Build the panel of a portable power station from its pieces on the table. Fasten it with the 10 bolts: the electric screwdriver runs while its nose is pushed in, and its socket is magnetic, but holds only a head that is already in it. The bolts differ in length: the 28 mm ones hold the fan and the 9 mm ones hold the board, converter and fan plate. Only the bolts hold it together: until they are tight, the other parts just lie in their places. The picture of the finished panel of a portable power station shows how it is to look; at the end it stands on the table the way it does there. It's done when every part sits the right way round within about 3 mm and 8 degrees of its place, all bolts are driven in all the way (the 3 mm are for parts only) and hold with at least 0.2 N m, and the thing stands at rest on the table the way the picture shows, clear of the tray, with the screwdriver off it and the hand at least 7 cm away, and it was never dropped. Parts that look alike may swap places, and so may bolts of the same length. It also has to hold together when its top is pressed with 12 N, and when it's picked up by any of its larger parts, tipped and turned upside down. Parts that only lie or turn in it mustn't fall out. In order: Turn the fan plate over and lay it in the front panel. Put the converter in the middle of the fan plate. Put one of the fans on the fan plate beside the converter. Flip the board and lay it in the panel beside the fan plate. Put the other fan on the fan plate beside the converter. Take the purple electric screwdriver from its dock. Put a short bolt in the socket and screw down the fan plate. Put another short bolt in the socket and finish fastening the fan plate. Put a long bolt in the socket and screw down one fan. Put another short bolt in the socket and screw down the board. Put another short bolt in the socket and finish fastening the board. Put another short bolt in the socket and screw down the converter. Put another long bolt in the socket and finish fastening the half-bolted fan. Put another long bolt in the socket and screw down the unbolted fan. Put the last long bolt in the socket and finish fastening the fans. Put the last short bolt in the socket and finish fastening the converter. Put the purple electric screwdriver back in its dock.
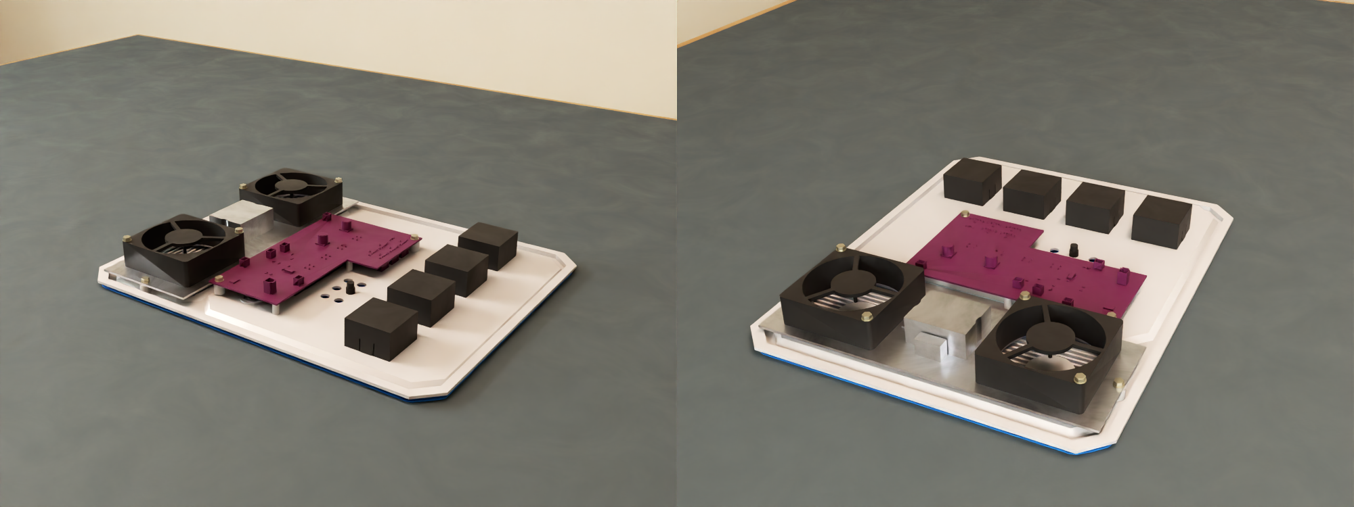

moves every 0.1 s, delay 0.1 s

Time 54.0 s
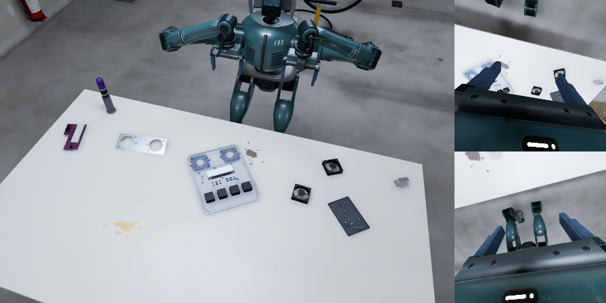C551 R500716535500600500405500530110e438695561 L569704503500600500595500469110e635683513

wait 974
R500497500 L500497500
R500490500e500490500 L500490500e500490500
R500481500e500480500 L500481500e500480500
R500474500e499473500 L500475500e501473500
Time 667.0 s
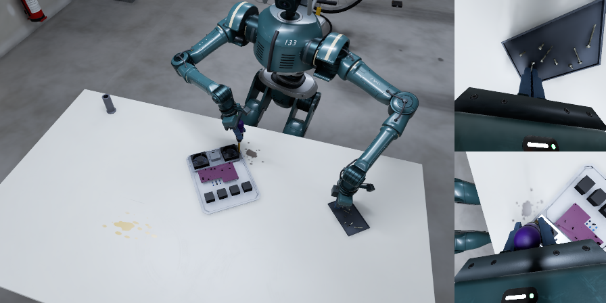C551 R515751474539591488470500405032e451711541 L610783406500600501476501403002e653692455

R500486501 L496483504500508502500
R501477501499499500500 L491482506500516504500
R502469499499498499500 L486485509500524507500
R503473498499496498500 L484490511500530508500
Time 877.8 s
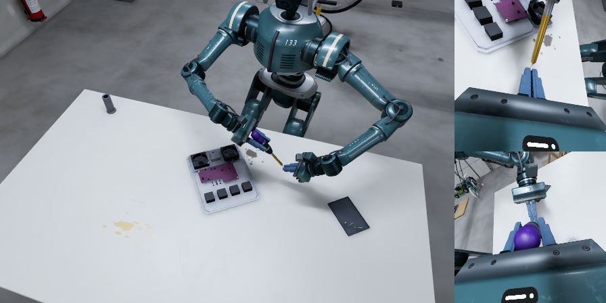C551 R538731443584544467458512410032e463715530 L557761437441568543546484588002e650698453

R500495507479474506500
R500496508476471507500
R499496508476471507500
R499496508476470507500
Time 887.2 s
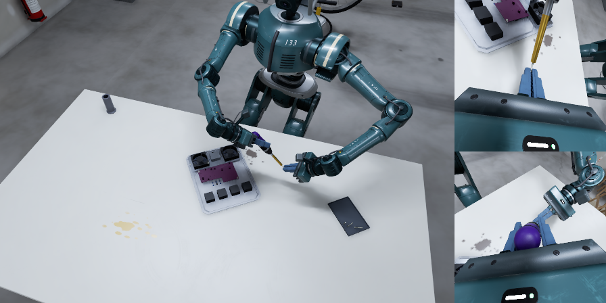C551 R537732446585552508537452420032e478708516 L557761437441568543545484588003e650698453

hold
L500495503
L500495503499500500500
hold
L500494503
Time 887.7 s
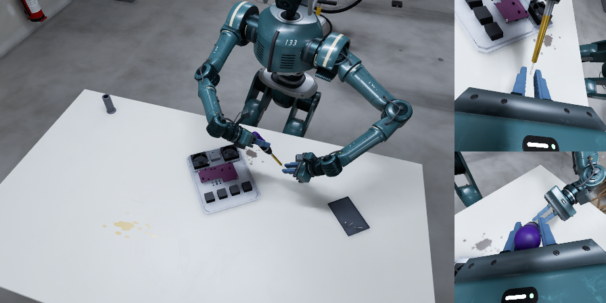C551 R537732446585552508537452420032e479708516 L557761437441568543545484588016e649698453

L501493502
R498493504 L505489499
R495490504 L510485495499500499500
R488488506501502501500 L518485488498499495500
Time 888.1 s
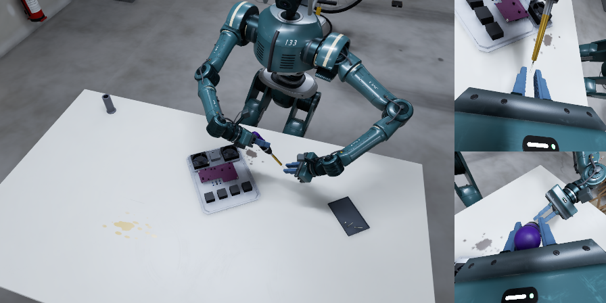C551 R537732446585552508537452420032e478708516 L558760436441568543545484588016e650698454

R480487508502504503500 L528488481497497490500
R470489511505506506500 L535495475495496484500
R462492512507509509500 L541502470493495480500
R459495513509511510500 L542506467492494479500
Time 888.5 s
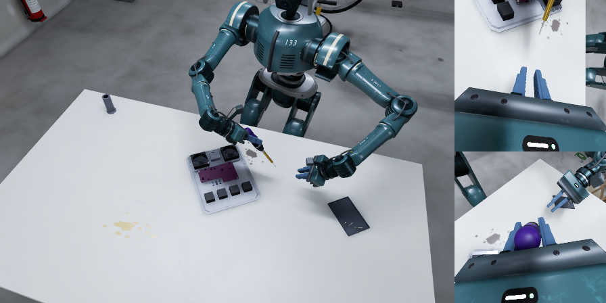C551 R527730448582557506534460415032e473706519 L570759426451579537539482590016e653695455

R457497514509512511500e476492516 L544507466491493478500e497490497
R456497514509512511500 L544506466491493478500
R456496514508513510500 L545505465490493478500
R457496514508514510500 L544505466489492478500
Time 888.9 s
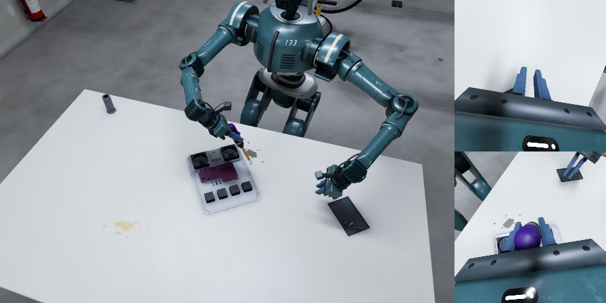C551 R510730452572569501524476406032e462703526 L589764410475594523524483595016e652693454

R456497514508514510500 L543505466488492479500
R456496514507514510500 L544505466488492479500
R456497514506514510500 L545504466487493480500
R457496513506515510500 L543504468487493481500
